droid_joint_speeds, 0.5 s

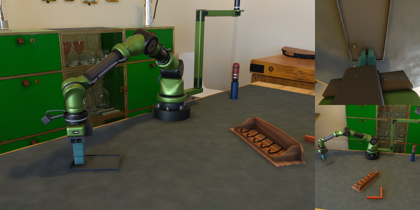R joints 63 59 -25 63 3 74 -166, 136 -541 17, 0 0 -100, 84 -54 0, 6. Camera 920 -933 443, -71 65 -29, 68 74 0

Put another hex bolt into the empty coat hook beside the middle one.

[-0.09, -0.01, -0.11, 0.06, 0.11, 0.00, 0.53, 0.96]
